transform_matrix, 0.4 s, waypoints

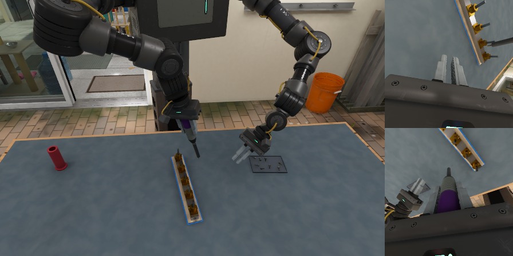R 426 -101 254, 0 26 -97, -64 -74 -20, 32. L 486 77 98, 0 -67 -74, -72 -52 47, 12. Camera 1005 -327 777, -71 29 -64, 37 93 1
right matrix: 0.768 -0.640 -0.002 0.426 -0.618 -0.743 0.257 -0.101 -0.166 -0.197 -0.966 0.254; gripper: 0.032
left matrix: 0.699 -0.715 0.001 0.486 -0.531 -0.520 -0.669 0.077 0.479 0.467 -0.744 0.098; gripper: 0.012

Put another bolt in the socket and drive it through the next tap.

right matrix: 0.345 -0.939 -0.006 0.386 -0.932 -0.343 0.120 -0.118 -0.114 -0.036 -0.993 0.255; gripper: 0.000
left matrix: 0.972 -0.233 -0.001 0.490 -0.192 -0.799 -0.570 0.104 0.132 0.554 -0.822 0.093; gripper: 0.022
